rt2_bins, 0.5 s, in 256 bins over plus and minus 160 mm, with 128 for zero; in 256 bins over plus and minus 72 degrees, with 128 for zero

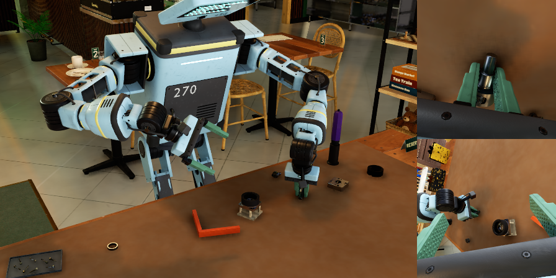R 545 -189 299, 41 75 -52, 44 -66 -61, 110. L 486 206 17, -19 25 -95, -79 -62 0, 20. Camera 1559 -826 870, -78 47 -40, 52 86 -1

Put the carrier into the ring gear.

0 83 124 106 136 172 133 0 128 128 128 128 128 128 255
